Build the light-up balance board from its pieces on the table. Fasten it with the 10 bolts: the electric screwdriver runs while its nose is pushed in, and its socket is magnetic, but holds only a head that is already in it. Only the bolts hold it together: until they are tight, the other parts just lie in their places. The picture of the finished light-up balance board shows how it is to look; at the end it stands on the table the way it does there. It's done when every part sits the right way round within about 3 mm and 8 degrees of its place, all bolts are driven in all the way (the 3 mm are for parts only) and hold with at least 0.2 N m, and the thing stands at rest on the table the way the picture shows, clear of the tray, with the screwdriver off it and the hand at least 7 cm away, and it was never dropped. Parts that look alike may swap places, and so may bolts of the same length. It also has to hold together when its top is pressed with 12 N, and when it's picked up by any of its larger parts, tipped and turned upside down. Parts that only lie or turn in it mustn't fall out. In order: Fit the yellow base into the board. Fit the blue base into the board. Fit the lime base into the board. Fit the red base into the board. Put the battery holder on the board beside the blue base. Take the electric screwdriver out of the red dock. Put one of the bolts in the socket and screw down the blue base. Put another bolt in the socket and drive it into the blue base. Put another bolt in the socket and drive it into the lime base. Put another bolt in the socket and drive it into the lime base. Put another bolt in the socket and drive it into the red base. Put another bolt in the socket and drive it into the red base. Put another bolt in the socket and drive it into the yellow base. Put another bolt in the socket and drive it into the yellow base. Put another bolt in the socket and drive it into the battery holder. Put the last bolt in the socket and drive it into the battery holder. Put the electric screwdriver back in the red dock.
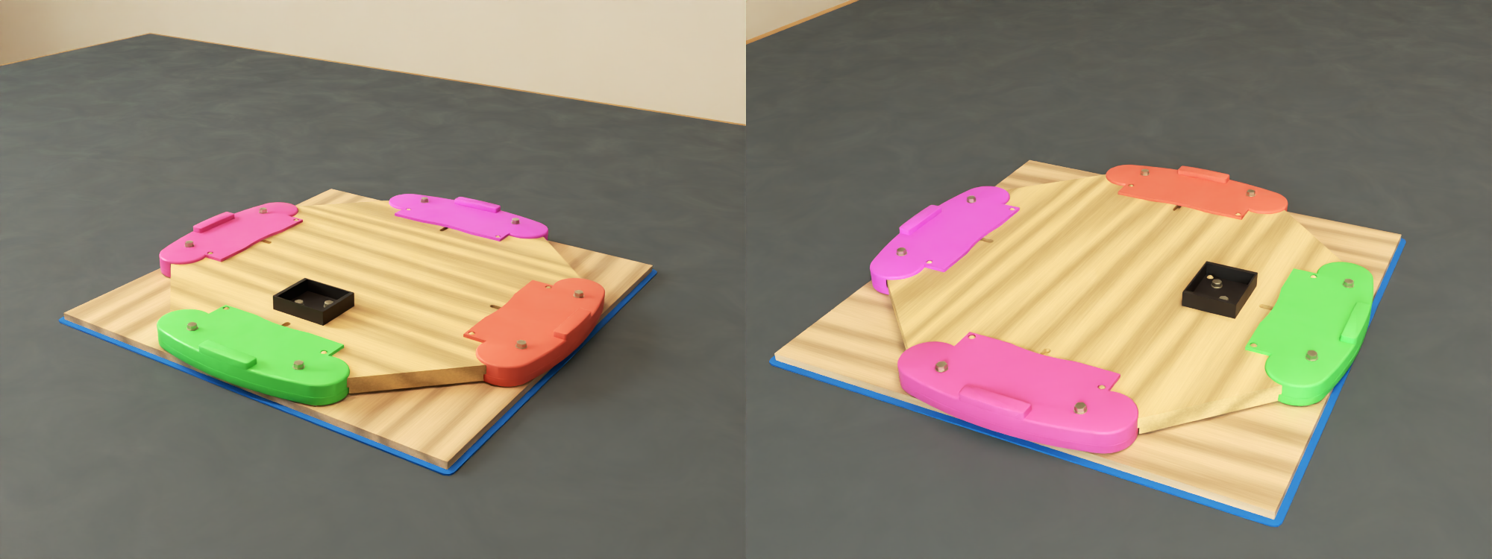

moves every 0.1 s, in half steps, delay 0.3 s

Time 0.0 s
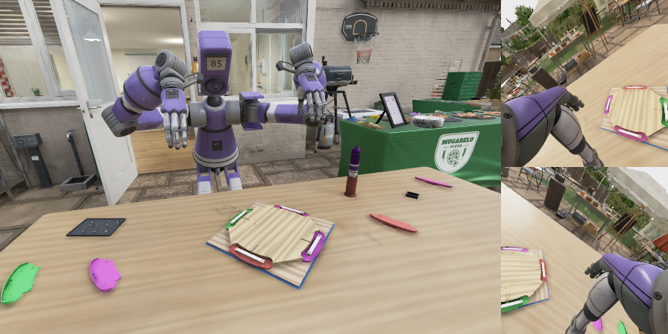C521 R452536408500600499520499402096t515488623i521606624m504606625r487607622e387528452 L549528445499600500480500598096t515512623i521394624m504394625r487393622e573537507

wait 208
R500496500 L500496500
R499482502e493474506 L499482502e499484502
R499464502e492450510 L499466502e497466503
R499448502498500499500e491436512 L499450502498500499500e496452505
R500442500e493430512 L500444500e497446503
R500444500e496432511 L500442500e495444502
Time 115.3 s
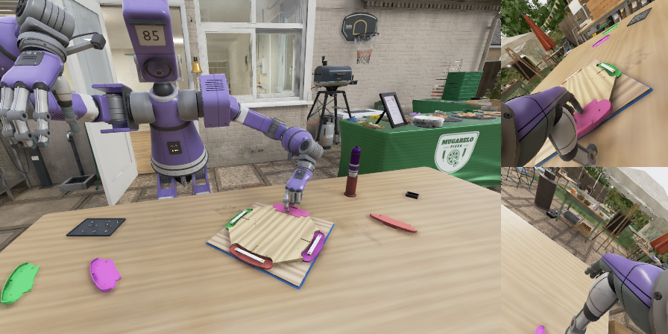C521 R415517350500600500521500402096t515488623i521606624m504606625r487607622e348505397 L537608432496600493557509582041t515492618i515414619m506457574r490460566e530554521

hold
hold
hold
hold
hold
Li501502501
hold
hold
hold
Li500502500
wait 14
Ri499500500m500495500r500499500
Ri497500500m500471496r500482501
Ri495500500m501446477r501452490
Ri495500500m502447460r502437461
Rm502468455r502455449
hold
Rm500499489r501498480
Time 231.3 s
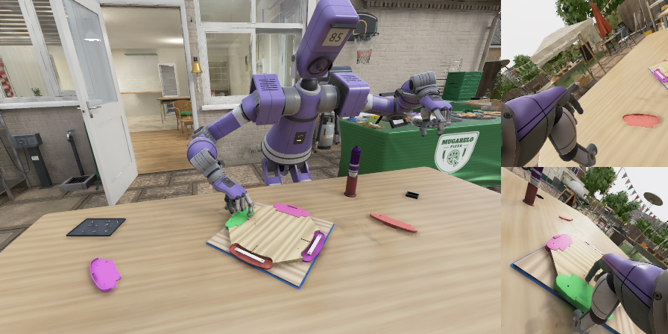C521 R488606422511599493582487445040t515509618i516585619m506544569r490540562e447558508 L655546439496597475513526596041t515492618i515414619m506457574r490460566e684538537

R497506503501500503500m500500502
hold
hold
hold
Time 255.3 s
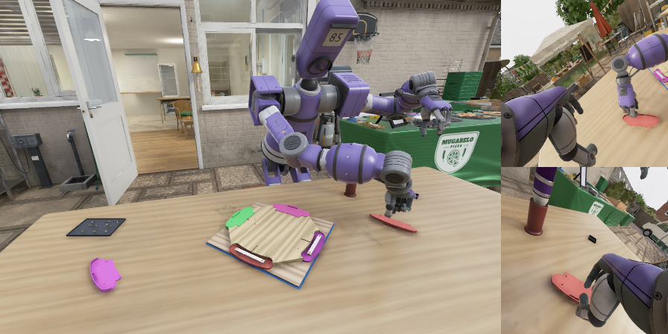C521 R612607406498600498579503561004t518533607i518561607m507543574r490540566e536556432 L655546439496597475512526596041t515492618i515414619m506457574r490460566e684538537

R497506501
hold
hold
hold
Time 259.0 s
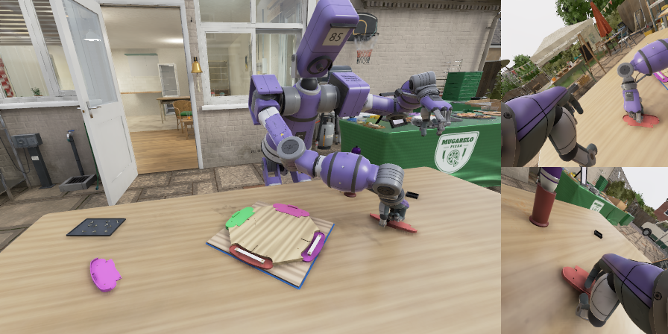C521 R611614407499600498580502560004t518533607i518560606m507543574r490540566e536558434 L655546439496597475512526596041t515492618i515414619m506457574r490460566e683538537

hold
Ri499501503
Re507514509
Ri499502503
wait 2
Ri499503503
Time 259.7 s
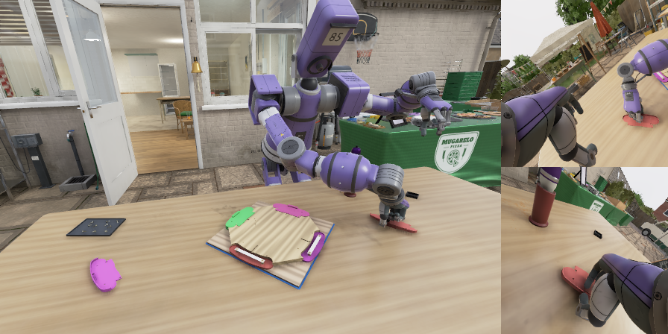C521 R611614407499600498580502560003t518533607i518560607m507543574r490540566e536559434 L655546439496597475512526596041t515492618i515414619m506457574r490460566e683538537

Rt500502500i500500503
Rt499505500i500496501
Rt500505500
Rt500499500i501495501
Ri500496501
Ri500496501
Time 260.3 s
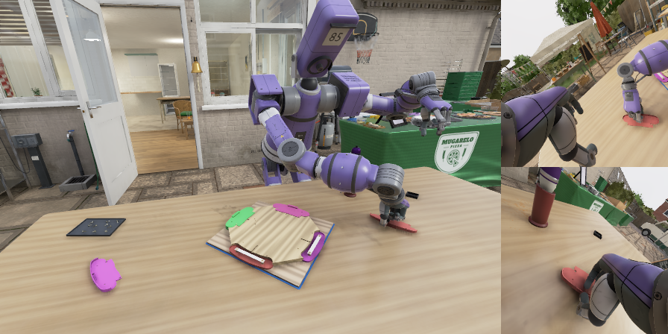C521 R611614407499600498580502560000t517536607i519556607m507543574r490540566e537560435 L655546439496597475512526596041t515492618i515414619m506457574r490460566e683538537

Rt500502499i500499500
Rt501510495i501494496m500500498r500500498
Rt502516491i503489493m500500497r500500497
Rt502518490i503487492m500500497
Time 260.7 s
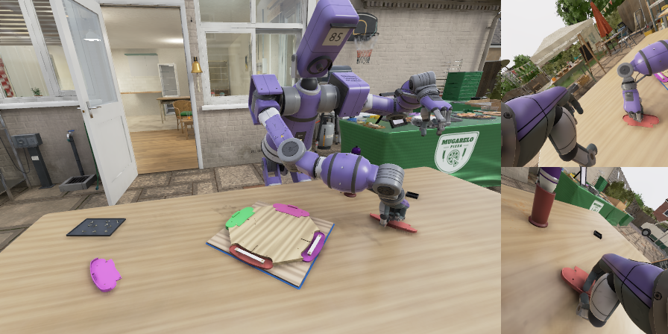C521 R611614407499600498580502560000t518534607i519552607m507543574r490540566e537560435 L655546439496597475512526596041t515492618i515414619m506457574r490460566e683538537

Rt502516490m500500497r500500497
Rt502517490i503487492m500500497r500500497
Rm500500497
Rm500500497r500501497
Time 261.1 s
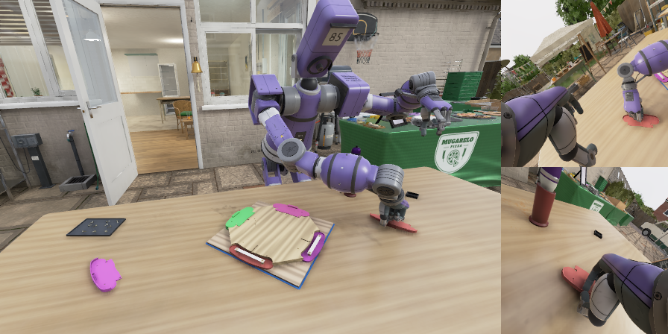C521 R611614407499600498580502560000t518537606i519551606m507544571r490540563e537560435 L655546439496597475513526596041t515492618i515414619m506457574r490460566e684538537

Rm500500497
Rm500500497r500501497
Rm500500497
Rr500501498
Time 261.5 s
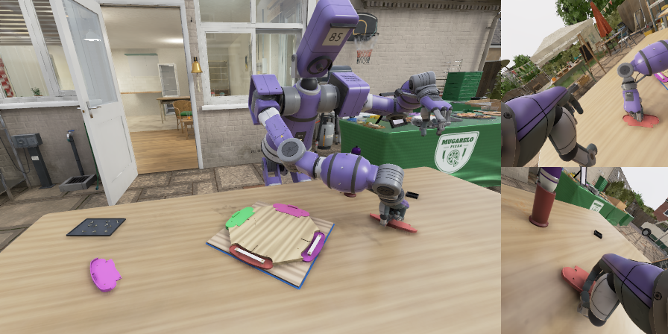C521 R611614407499600498580502560000t518537606i519551606m507544567r490541559e537560435 L655546439496597475512526596041t515492618i515414619m506457574r490460566e683538537

Rm500501498
Rr500501499
Rr500501499
hold
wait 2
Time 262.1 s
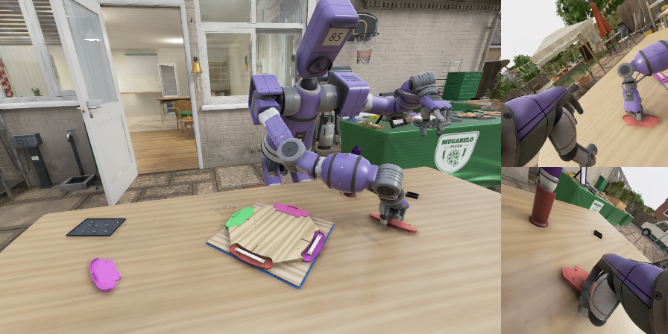C521 R611614407499600498580502560000t518537606i519551606m507545563r490543556e537560435 L655546439496597475512526596041t515492618i515414619m506457574r490460566e683538537

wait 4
R498500499
R496490499
R498472499
R498454499
R498446499502502501500
R494446498506506502500
R482454496514518507500
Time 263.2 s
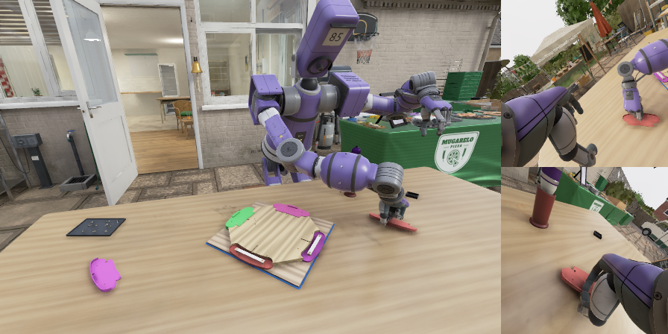C521 R610610407499600498580502560000t517537606i519551606m507545563r490543556e535559434 L655546439496597475512525596041t515492618i515414619m506457574r490460566e684538537

R470466495521528512500
R462476494526536516500
R458480493530540518500i503486490
R456480492530542516500
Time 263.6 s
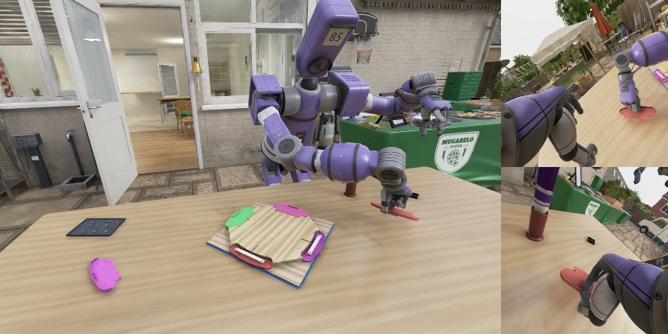C521 R608600406495600505585502553000t517537606i519551606m507545563r490543556e532557431 L655546439496597475512526596041t515492618i515414619m506457574r490460566e683538537

R454480491530542516500
R452482491532544518500
R455484494532542518500
R453484495532542518500e456500496
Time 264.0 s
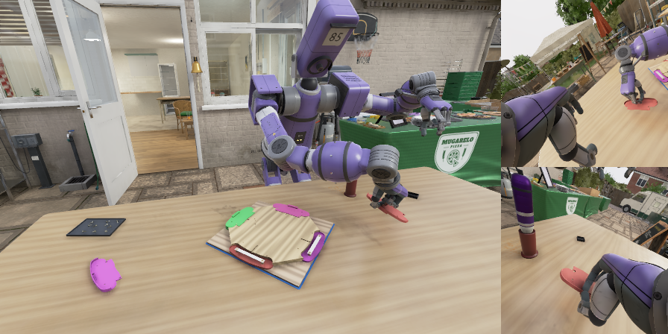C521 R599595406488596527596504527000t517537606i520551606m507545563r490543556e526557430 L655546439496597475512526596041t515492618i515414619m506457574r490460566e683538537

R451486494532540518500
R449490494532542518500
R451492494532542518500
R449492494532542518500
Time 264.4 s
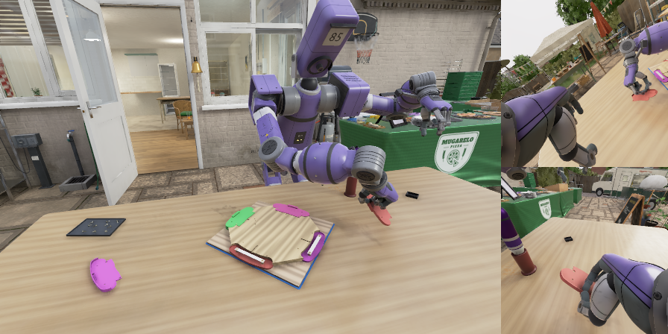C521 R589592405488585551599514498000t517537606i520551607m507545563r490543556e517557429 L655546439496597475512526596041t515492618i515414619m506457574r490460566e684538537

R450492492533540519500
R449492494533540519500
R448494496533540519500
R449496498532540516500
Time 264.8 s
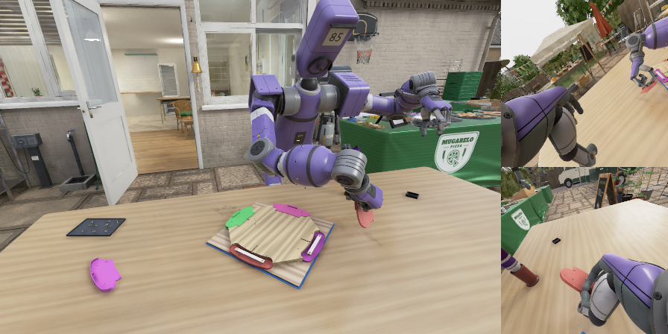C521 R579589405497571571592530474000t517537606i520551607m507545563r490543556e509558430 L655546439496597475513526596041t515492618i515414619m506457574r490460566e684538537

R451498499530538518500
R450496496532538518500
R450496496533538519500t503516489
R449496498534538517500
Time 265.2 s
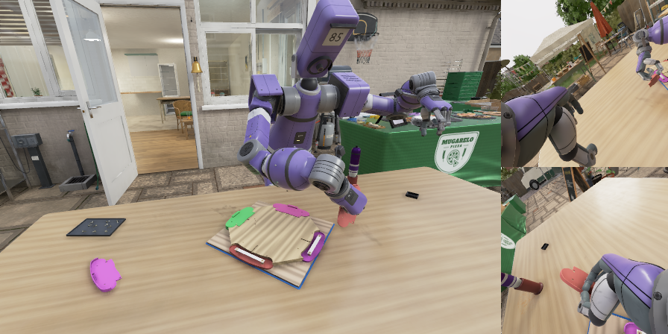C521 R569587405511553584577549459000t517538606i520551607m507545563r490543556e500560433 L655546439496597475513526596041t515492618i515414619m506457574r490460566e684538537

R447496499533540519500
R444496500533540519500e445496520
R444496500533540519500
R444498500536540518500
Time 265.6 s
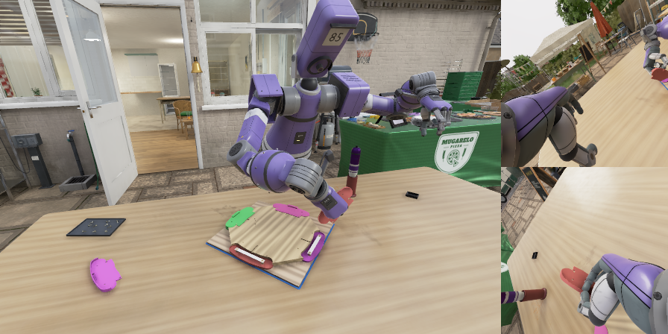C521 R559586404530535589556568454000t517537606i520551607m507545563r490543556e490561436 L655546439496597475512526596041t515492618i515414619m506457574r490460566e684538537

R446500501536538518500
R446502501536538518500t503516490
R445504503536538518500
R445506503536538518500
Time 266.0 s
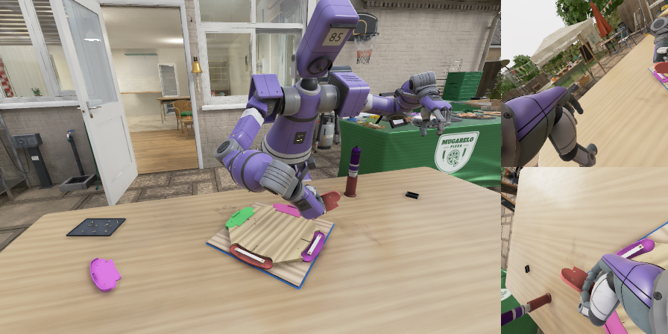C521 R549585404552519583533585460000t517538606i520551607m507545563r490543556e480560441 L655546439496597475513526596041t515492618i515414619m506457574r490460566e684538537

R447506504536536518500
R447506504536536518500
R449504504536536518500
R452504503532534516500
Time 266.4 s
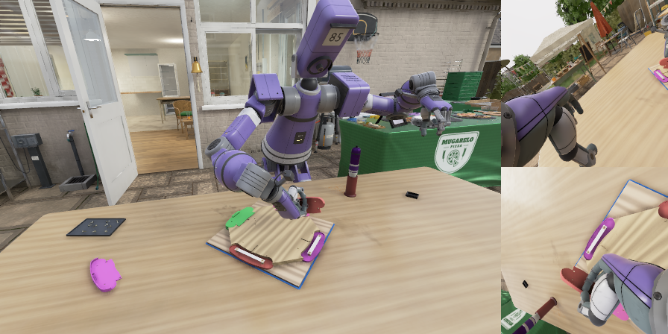C521 R540585404569509572515595474000t517538606i520551607m507545563r490543556e473559445 L655546439496597475513526596041t515492618i515414619m506457574r490460566e684538537

R461502500527528514500
R474502501518518509500
R489500500509508505500
R497502501
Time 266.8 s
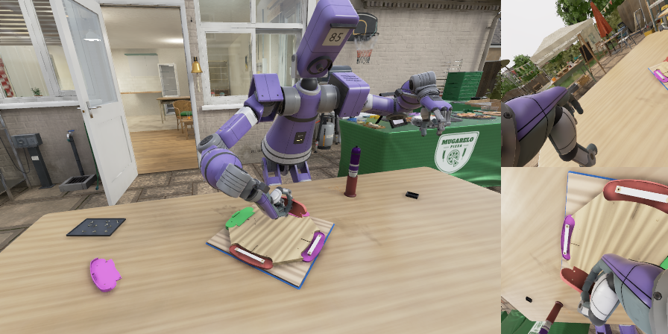C521 R529585404586503551497600499000t517538606i520551607m507545563r490543556e464556452 L655546439496597475513526596041t515492618i515414619m506457574r490460566e684538537

R498500499500500500500
hold
R500500500
hold
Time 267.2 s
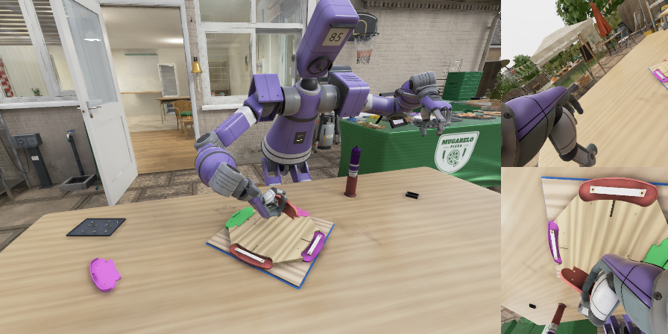C521 R527586404589503546493600505000t517538606i520551607m507545563r490543556e463556452 L655546439496597475512526596041t515492618i515414619m506457574r490460566e684538537

hold
Ri503486489
hold
hold
Rt504516490
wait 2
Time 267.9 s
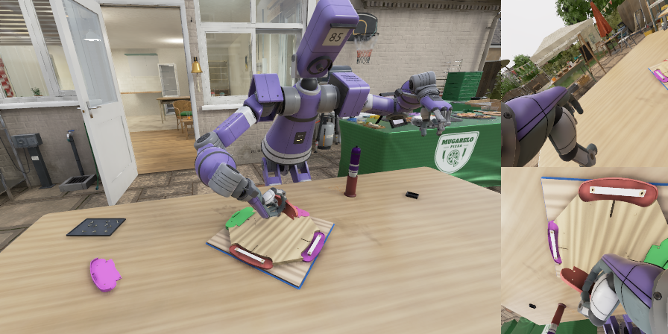C521 R527586404589503546494600505000t517538606i520551607m507545563r490543556e463556452 L655546439496597475512525596041t515492618i515414619m506457574r490460566e684538537

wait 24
Rt504516491
hold
hold
hold
hold
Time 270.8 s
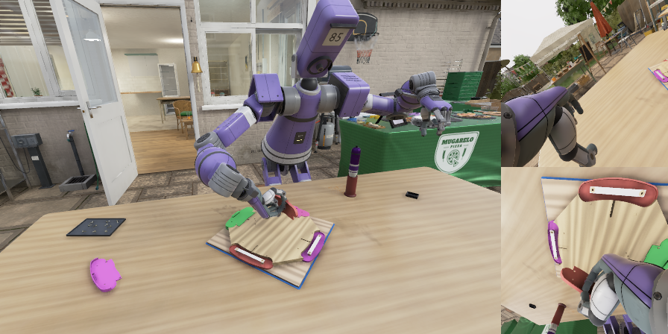C521 R527586404589503546494600505000t517538606i520551607m507545563r490543556e463556452 L655546439496597475512525596041t515492618i515414619m506457574r490460566e684538537

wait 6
Ri503486488
hold
R498502499
R497506497
R498514495
R496524492
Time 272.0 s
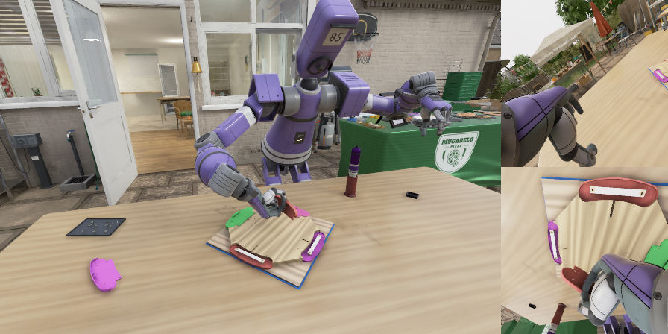C521 R527586404589503546494600505000t517538606i520551607m507545563r490543556e463556452 L655546439496597475512525596041t515492618i515414619m506457574r490460566e684538537

R495532492
R496532494
R496526499
R498518499
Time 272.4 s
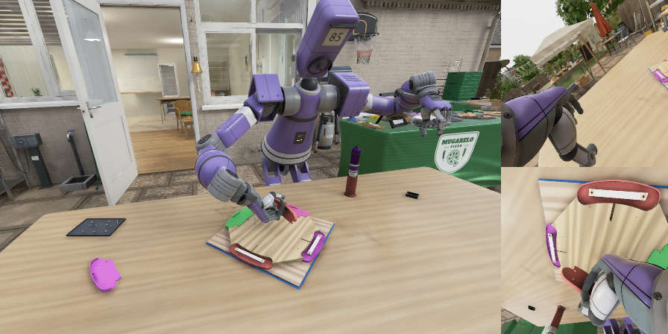C521 R526590402589503546494600505000t518538606i520551607m507545563r490543556e464557451 L655546439496597475512525596041t515492618i515414619m506457574r490460566e684538537

R498514499
R500510500
hold
hold
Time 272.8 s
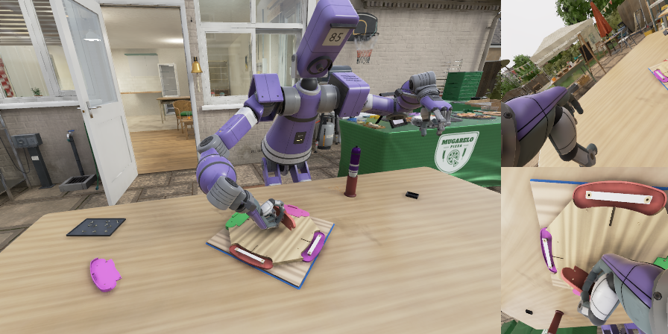C521 R525594402589503546494600505000t518538606i520551607m507545563r490543556e466559451 L655546439496597475512526596041t515492618i515414619m506457574r490460566e684538537

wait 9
Rt504515491
R500502500t504512494i503489491
R500506500t503510495i502490492
R500508500t503508496i502492493
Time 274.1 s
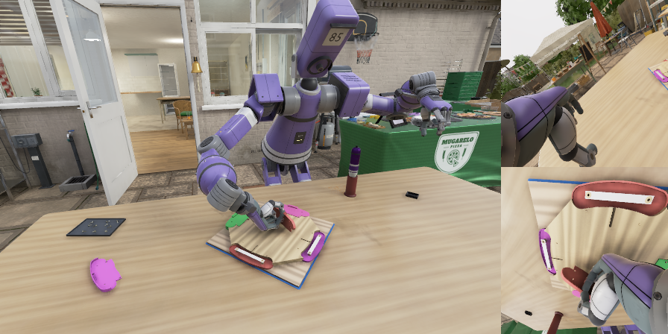C521 R525595402589503546494600505000t518538606i520551607m507545563r490543556e466559451 L655546439496597475512525596041t515492618i515414619m506457574r490460566e684538537

R501508498t502507497i501493495
R501508498t502506497i502494495
hold
Rt501505497i500495496
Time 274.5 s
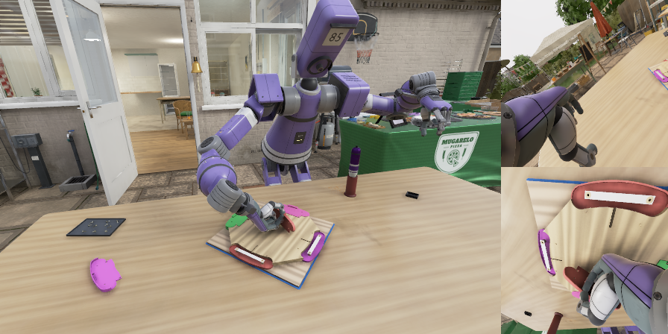C521 R525596402589503546494600505000t519537607i520551606m507545563r490543556e466559451 L655546439496597475512526596041t515492618i515414619m506457574r490460566e684538537

R501502503i501496497
hold
R500502500i498496497
R498502499502500501500t500506498i500496498
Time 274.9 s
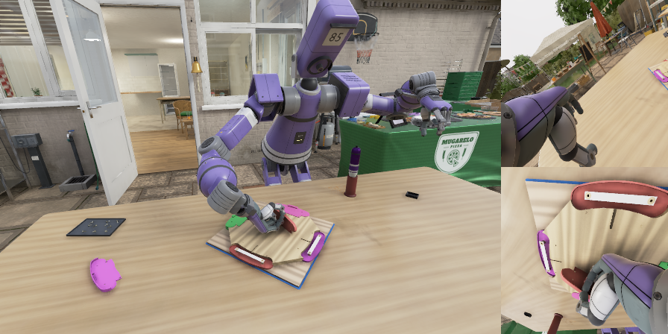C521 R525597402589503546494600505000t520536607i522550605m507545563r490543556e466560451 L655546439496597475512526596041t515492618i515414619m506457574r490460566e684538537

Ri501497498
hold
Re505512504
Rt501506497
